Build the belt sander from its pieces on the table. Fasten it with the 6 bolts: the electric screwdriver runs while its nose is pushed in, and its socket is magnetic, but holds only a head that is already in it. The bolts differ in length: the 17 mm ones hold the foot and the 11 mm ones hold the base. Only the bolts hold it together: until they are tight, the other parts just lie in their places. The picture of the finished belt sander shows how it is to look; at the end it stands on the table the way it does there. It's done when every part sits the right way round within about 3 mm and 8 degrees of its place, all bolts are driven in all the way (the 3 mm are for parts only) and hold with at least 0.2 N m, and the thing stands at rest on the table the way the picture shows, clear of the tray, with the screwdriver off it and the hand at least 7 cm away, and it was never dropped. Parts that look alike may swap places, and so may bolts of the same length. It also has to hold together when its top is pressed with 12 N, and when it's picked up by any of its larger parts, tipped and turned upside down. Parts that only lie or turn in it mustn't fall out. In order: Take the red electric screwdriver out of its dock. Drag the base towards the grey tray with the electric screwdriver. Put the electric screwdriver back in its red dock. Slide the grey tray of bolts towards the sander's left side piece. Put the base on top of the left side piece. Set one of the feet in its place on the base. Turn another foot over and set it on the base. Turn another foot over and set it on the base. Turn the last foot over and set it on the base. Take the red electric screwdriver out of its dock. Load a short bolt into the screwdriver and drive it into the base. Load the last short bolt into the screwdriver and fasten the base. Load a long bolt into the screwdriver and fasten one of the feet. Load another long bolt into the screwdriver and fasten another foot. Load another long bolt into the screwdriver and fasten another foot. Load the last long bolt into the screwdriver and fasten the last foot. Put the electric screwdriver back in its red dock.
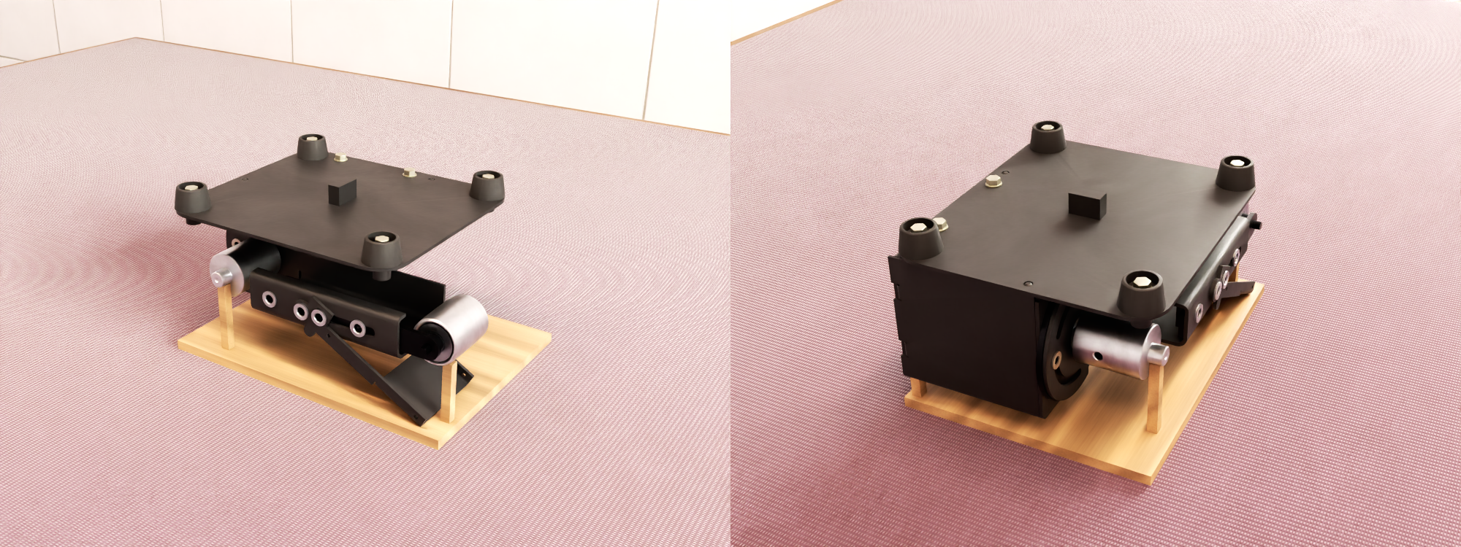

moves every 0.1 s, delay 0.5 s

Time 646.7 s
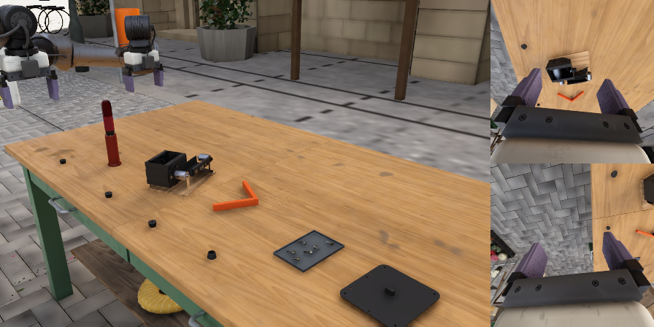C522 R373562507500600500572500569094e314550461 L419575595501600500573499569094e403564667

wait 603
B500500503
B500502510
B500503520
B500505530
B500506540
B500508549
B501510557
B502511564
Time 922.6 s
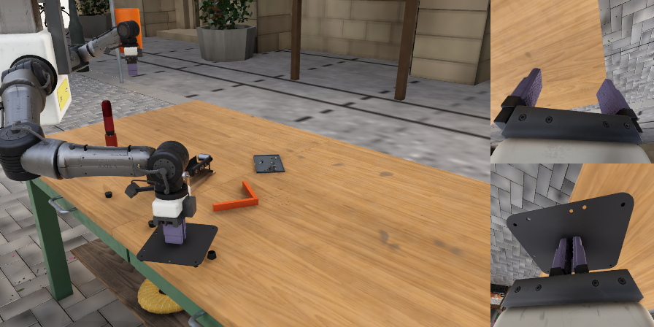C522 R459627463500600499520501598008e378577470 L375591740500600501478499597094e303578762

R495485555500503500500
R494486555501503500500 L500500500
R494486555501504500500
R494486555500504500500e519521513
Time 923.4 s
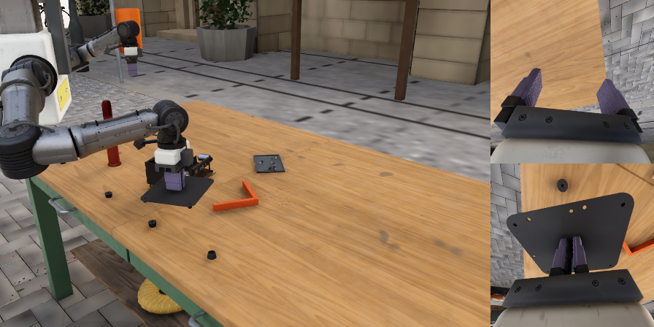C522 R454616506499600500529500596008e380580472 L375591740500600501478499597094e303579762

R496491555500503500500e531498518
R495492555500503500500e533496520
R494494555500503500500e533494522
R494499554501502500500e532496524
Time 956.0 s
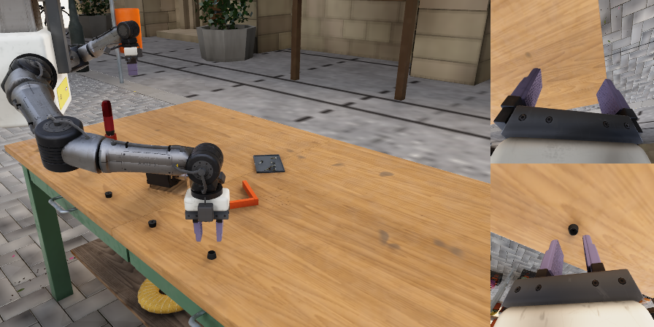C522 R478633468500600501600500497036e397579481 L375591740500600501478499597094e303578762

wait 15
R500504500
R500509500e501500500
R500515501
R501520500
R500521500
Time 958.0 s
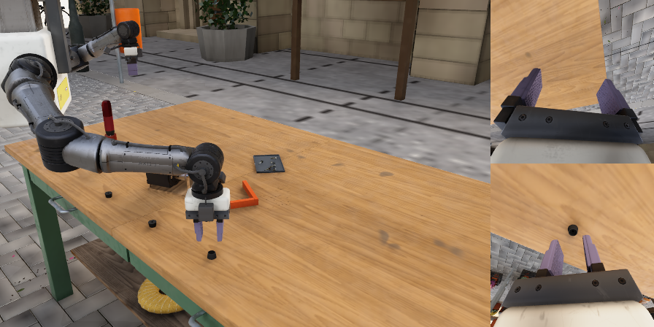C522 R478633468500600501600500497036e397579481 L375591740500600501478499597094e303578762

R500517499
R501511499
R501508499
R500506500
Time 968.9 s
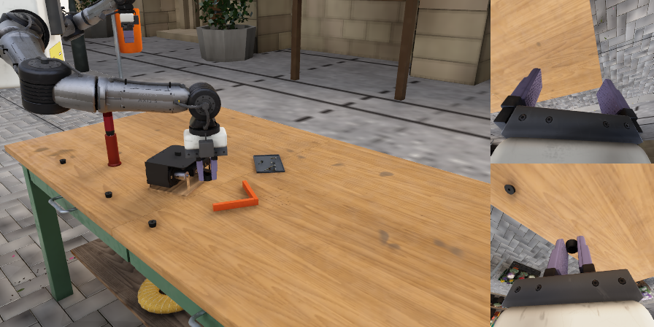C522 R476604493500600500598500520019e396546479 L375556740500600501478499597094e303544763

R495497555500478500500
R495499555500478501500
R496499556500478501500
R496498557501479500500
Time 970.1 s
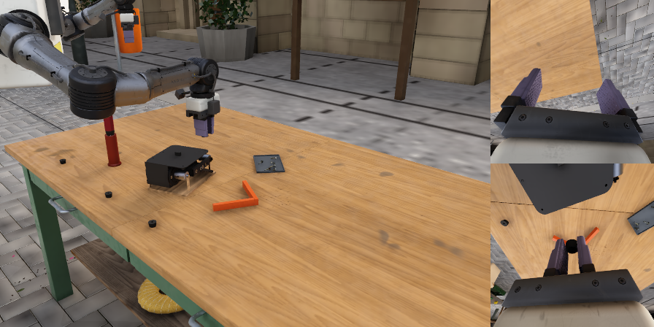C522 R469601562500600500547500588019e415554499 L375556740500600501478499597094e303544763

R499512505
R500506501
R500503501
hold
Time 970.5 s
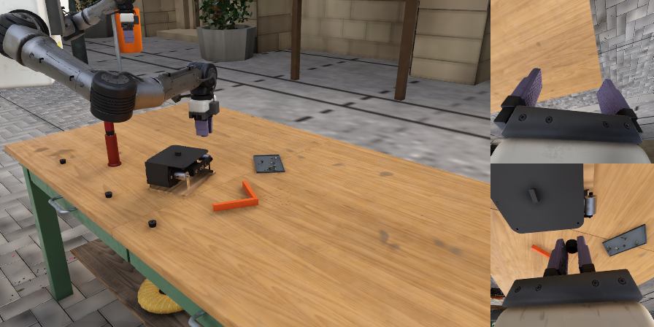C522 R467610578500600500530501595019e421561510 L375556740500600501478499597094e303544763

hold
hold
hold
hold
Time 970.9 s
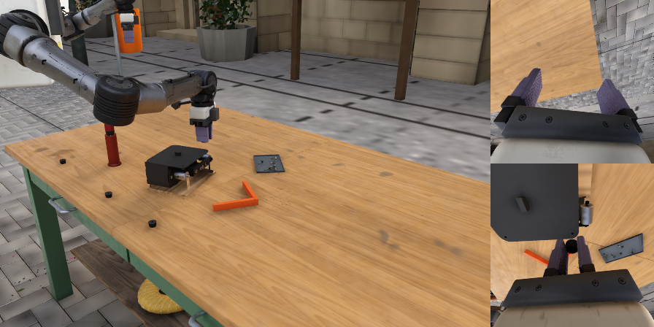C522 R466614580500600500529500596019e421563512 L375556740500600501478499597094e303544763

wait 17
R500502500
R500506500
R499510500
R499513500
R499513500
R500510500
R500506500
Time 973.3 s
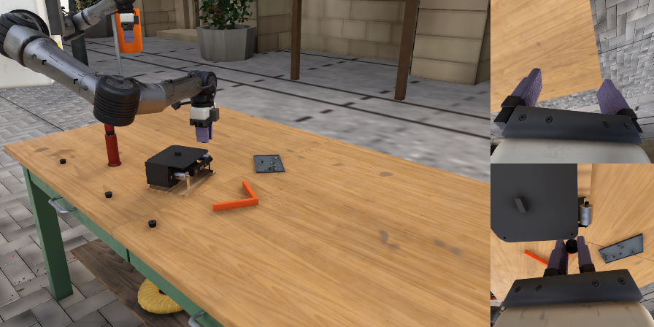C522 R466615580500600500529500596019e421563512 L375556740500600501478499597094e303544763

R500503500
R500503500
hold
R500502500
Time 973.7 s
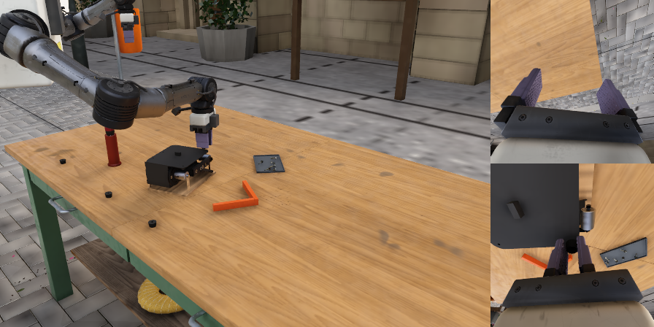C522 R466620580500600500529500596019e420565512 L375556740500600501478499597094e303544763

hold
hold
hold
hold
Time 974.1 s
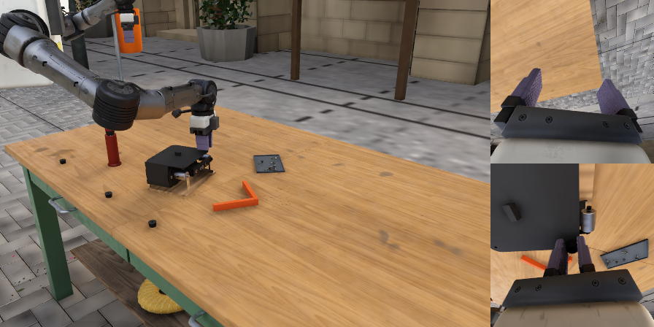C522 R466621580500600500529500596019e420566512 L375556740500600501478499597094e303544763

hold
hold
hold
hold
R500501500500500500514
R500501500500500500512
R500500500
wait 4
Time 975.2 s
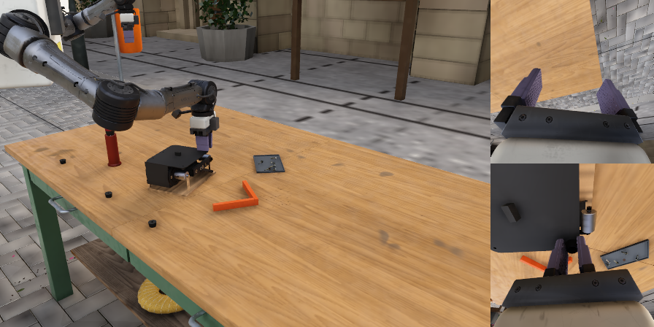C522 R466621580500600500529500596019e420566512 L375556740500600501478499597094e303544763

hold
hold
hold
hold
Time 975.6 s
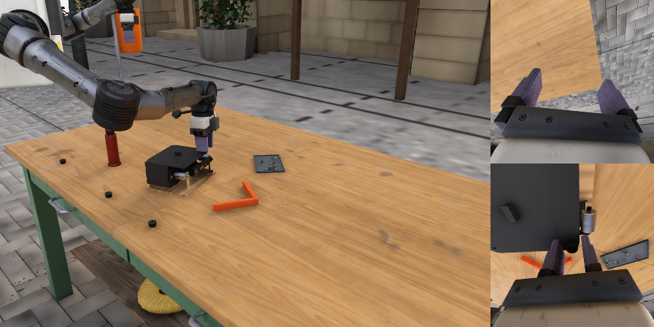C522 R466621580500600500529500596031e420566512 L375556740500600501478499597094e303544763

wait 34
R500499500
R500494499
R500488499e502491497
R501479499
R501472500
R500473500
R500479500
R500490500
hold
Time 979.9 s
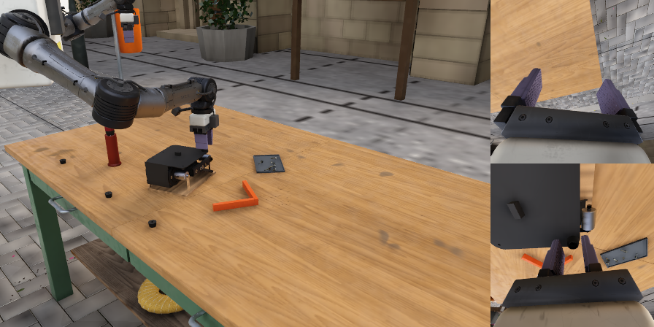C522 R466616580500600500529500596031e421563511 L375556740500600501478499597094e303544763

R500500500
hold
hold
hold
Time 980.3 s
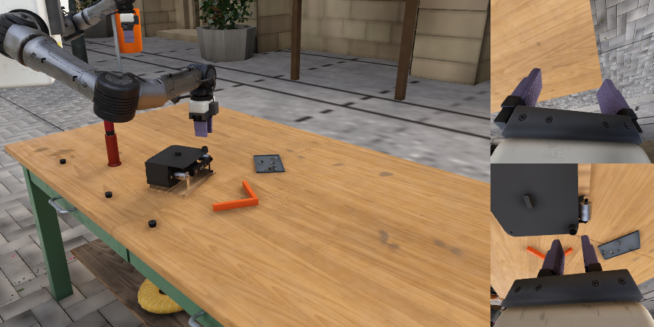C522 R466608580500600500529500596031e422560511 L375556740500600501478499597094e303544763

B500500495
B500500485
B500500472
B500500459
B500500448
B500500438
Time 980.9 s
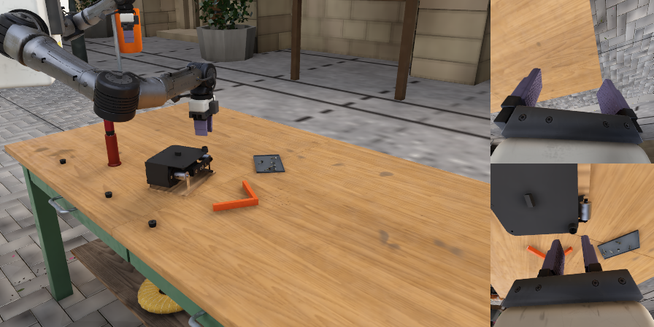C522 R466608579500600500529500596031e421560510 L375556740500600501478499598094e304544763

B500500430
B500500424
B500500420
B500500418
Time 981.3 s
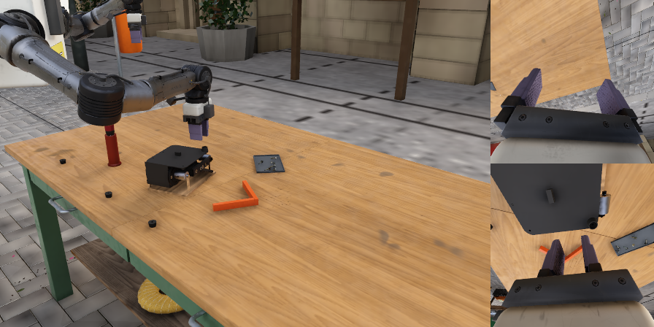C522 R462608564500600500539500592031e410560500 L389556734500600501488499599094e320544764

B500500419
B500500423
B500500428
B500500435
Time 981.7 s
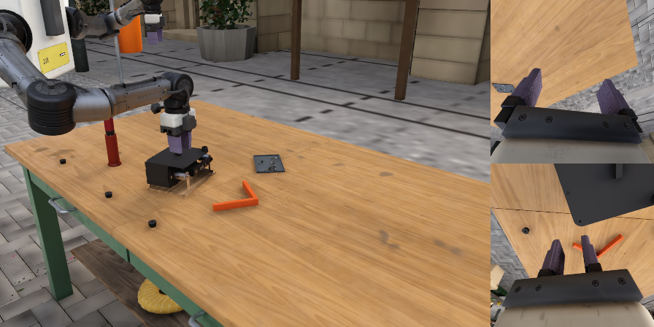C522 R448608536500600500557500582031e384560485 L413556717501600501510499600094e352543761

B500500444
B500500455
B500500467
B500500480
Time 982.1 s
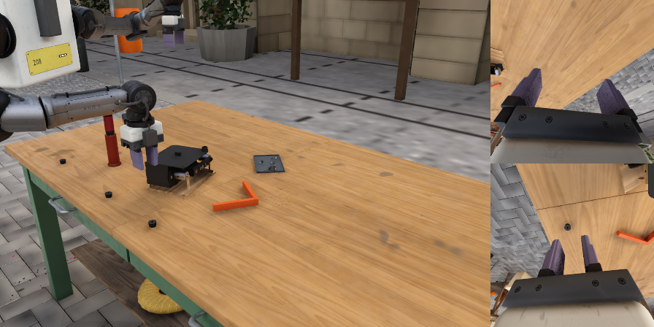C522 R428608510500600500574500567031e355560474 L434556695501600501531499595094e384543751

hold
hold
hold
hold
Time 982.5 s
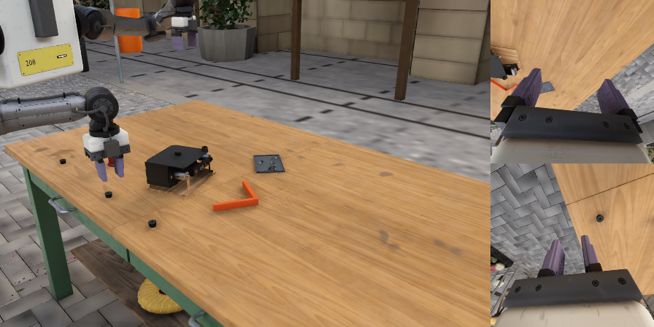C522 R413608497500600500583500556031e336560471 L444556679501600501544499590094e403543742

hold
hold
hold
hold
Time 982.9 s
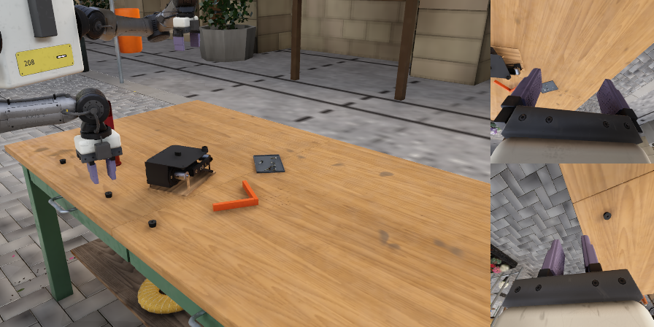C522 R412608496500600500583500555031e334560471 L445556678501600500545499589094e405544741

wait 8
R499501502500500500505
R497503509500499500500
R494507520500497500500
R490511534500494500500
R487514543500491500500
R485515548500489500500
R484514549501489500500
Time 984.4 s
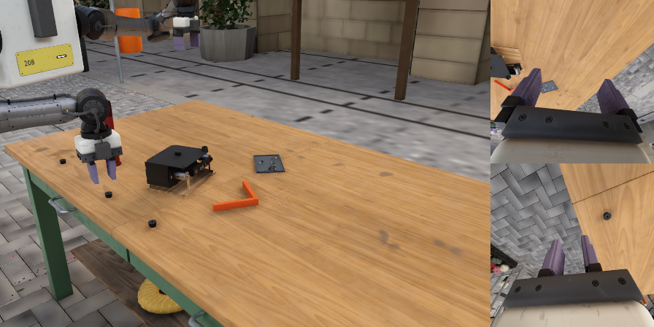C522 R412608497500600500583500555035e334560471 L445556677501600500545499589094e405544741

R484513550501488500500
R485513549500487500500
R485517548500487501500e514514513
R485521546500488501500
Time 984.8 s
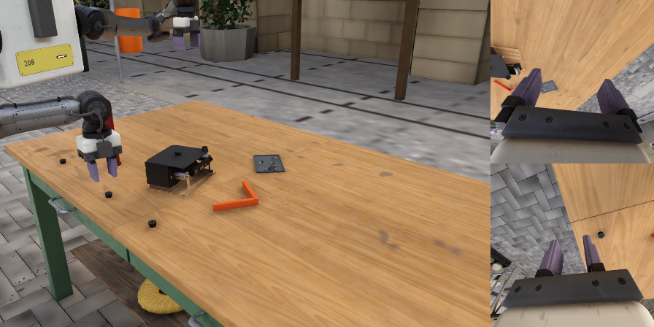C522 R406613513500600500576500565036e335565473 L445556677501600500545499589094e405544741

R486526541501490500500
R488528534501491500500
R492525523500494500500
R496518512500496500500
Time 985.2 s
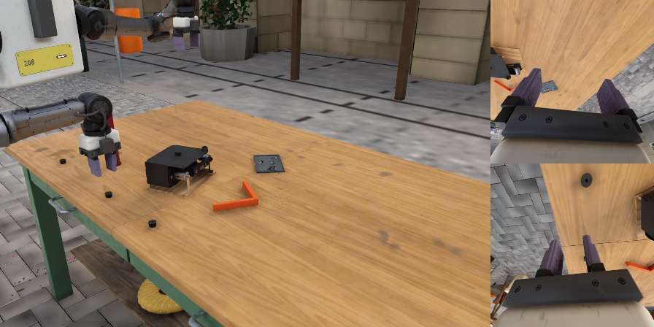C522 R400619533500600500564500577036e339571478 L445556677501600500545499589094e405544741

R499509504
hold
hold
hold
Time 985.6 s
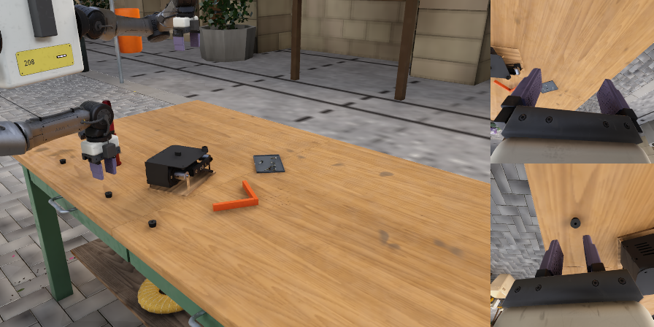C522 R395630547499600500553500585036e342579484 L445556678501600501545499589094e405544741

hold
hold
hold
hold
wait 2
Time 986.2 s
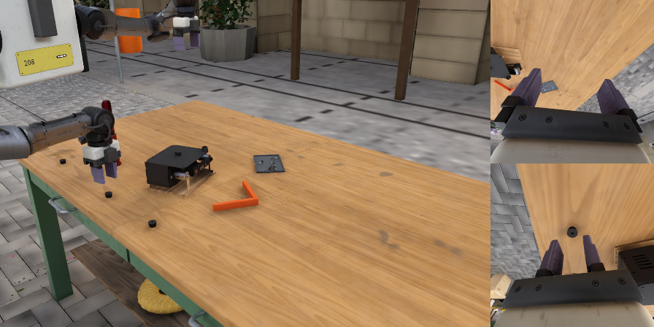C522 R394632548499600500552500585036e342580485 L445556677501600500545499589094e404544741

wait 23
R500503500
R501507499
R501514499
R501519499
R500521500
R500518499
R500513499
R500510499
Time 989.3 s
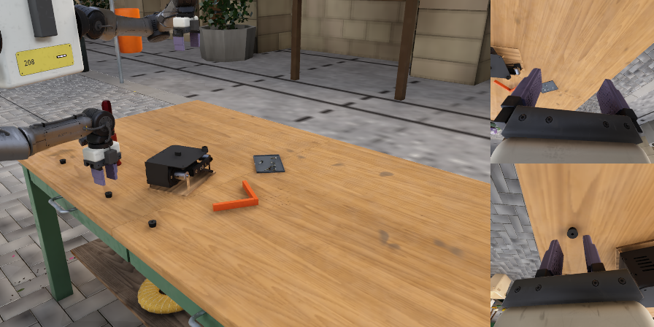C522 R395635548499600500552500585036e342581486 L445556677501600500545499589094e404544741

R500507500
hold
R500501500
R500501500
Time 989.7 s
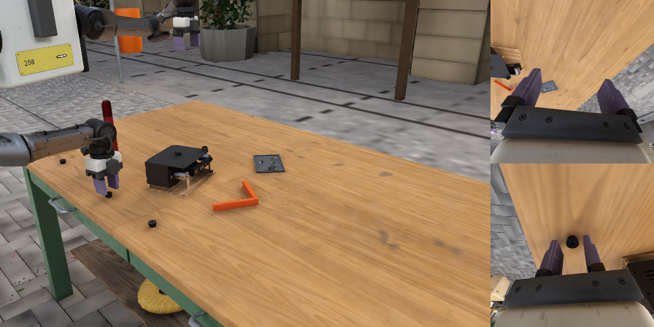C522 R395643548499600500552500585036e340584487 L445556677501600500545499589094e405544741

hold
hold
hold
hold
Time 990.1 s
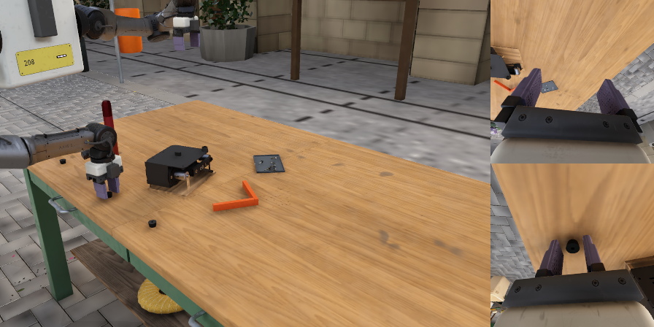C522 R395644548499600500552500585036e340585488 L445556677501600500545499589094e405544741

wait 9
R500500500500500500464
hold
hold
hold
hold
hold
hold
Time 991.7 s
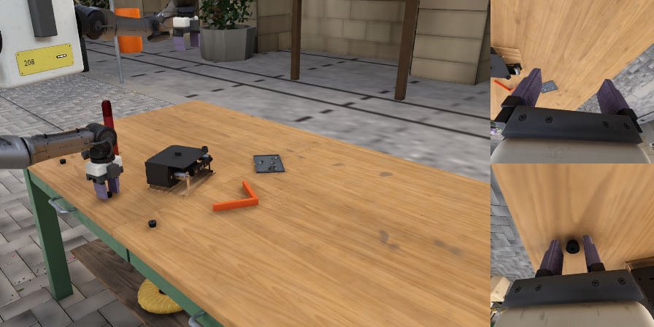C522 R395645548499600500552500585036e340585488 L445556677501600500545499589094e404544741

hold
hold
hold
hold
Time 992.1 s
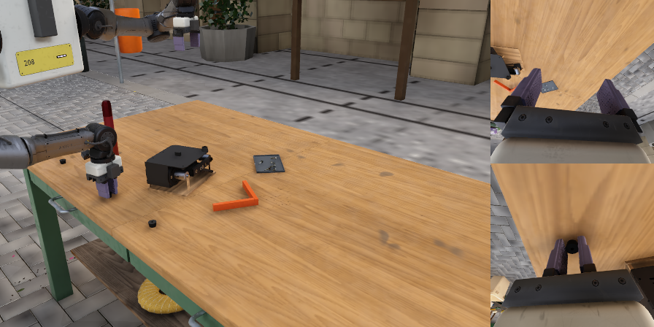C522 R395645548499600500552500585021e340585488 L445556677501600500545499589094e404544741

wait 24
R500498500 L499502496498499501460
R500493500 L496507488495498503460e499495501
R501484501501501499500 L491515476488496507460
R503473503504502498500e501490492 L485522464480493512460e496506501
R505464510510505496500 L482527455474490517460
R508457520518509492500 L482527452470488520460e492531498
R510456531525512490500 L483525453468488523464
R513459539530513489500 L483524455467489525500e486555489
R515462545534514490500 L483522456468490527500
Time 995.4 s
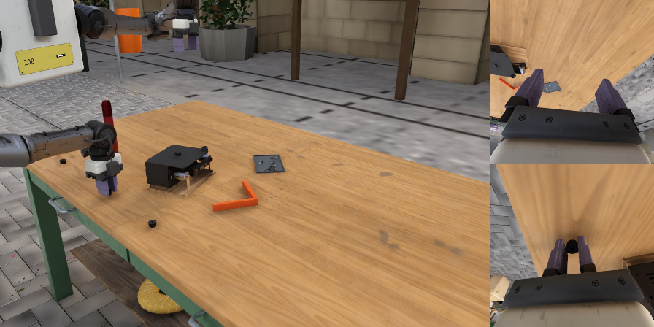C522 R395640548500600501553499585021e340582486 L443560671495599489541512590079e404544741

R516465548537514490500 L484521456468491528500
R515467549539514491500e486526515 L484519455470493528500
R514467548540512493500 L482518453471495528500
R515465546540510494500 L481515453475496525500
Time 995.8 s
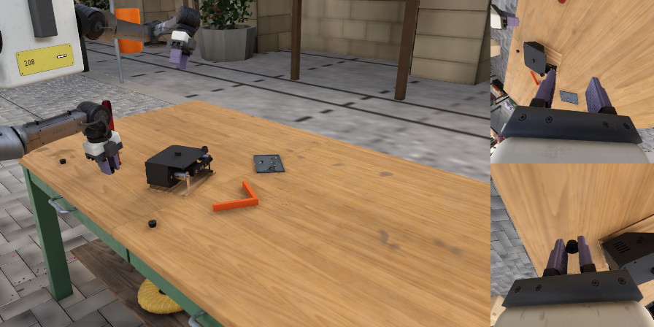C522 R398623557513595527562471573021e336582484 L436571652473581448517557580043e400559739

R517463547540509495500 L482511457480497520500
R518463547539507496500 L485506467486499514500
R518463545535505497500 L491502480493500507500
R517466538529503498500 L496500490498500503500
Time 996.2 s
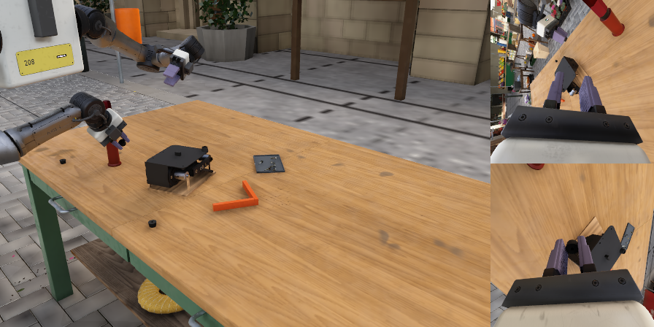C522 R405608577532568566567434535021e332592490 L429580634457537417480585548029e393585728

R514473528520502499500 L498500496
R509483518512501499500 L498501498
R503492508
hold
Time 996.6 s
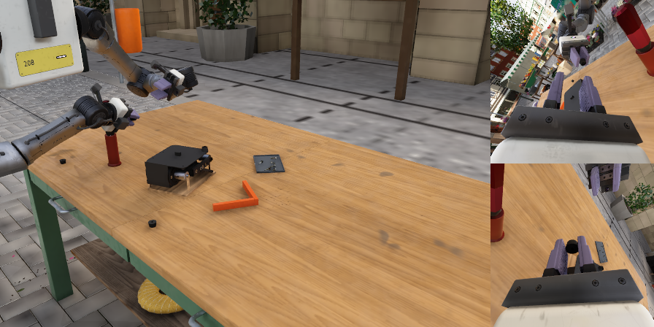C522 R411593595543523587564424488021e332605505 L422584618454502411457587524029e387599716

hold
hold
hold
hold
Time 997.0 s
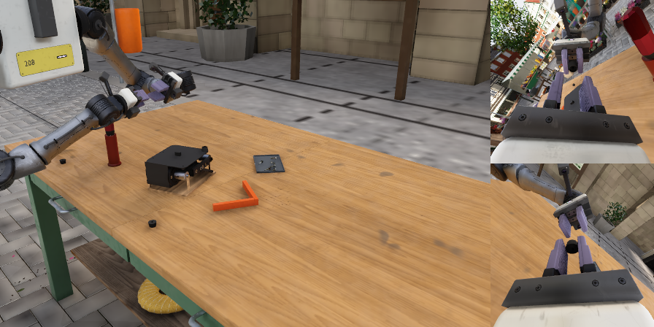C522 R416583605545500589563429468021e335609514 L421584616454501411455586524029e387600715

hold
hold
hold
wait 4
L500499499
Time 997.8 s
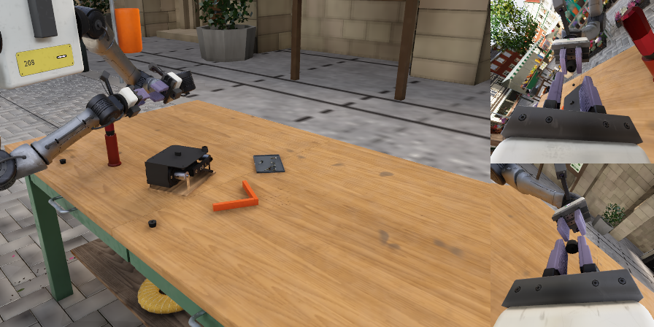C522 R416583605545500589563429468021e335609514 L421584616454501411455586524029e387600715

L498499496
L495499492
L493499487
L492499483
L492499483
L493499487
L495499491
L496500494
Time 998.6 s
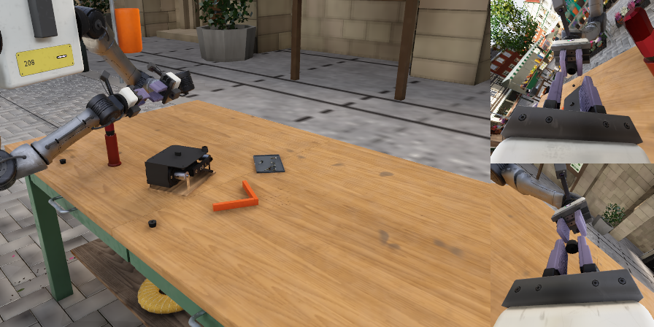C522 R416583606545500589563429468021e335609514 L420584613454501411455586524029e388601714

L497500496
L498500497
L499500498
hold
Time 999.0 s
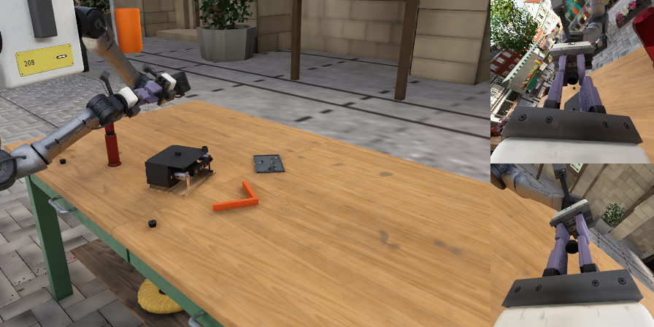C522 R416583605545500589563429468021e335609514 L417583607454501411455586524029e389603711

L500500499
hold
hold
hold
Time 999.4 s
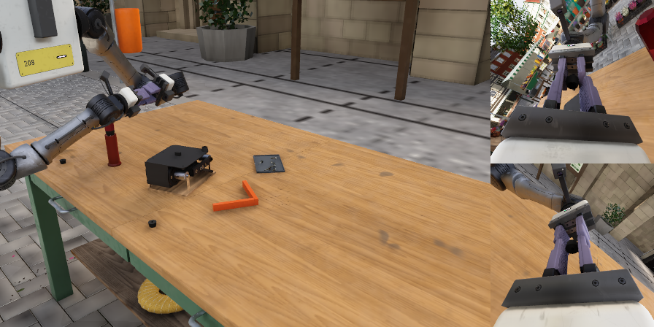C522 R416583605545500589563429468021e335609514 L416583606454501411455586524029e389603710

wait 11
L500500500500500500471
hold
hold
hold
hold
hold
hold
hold
hold
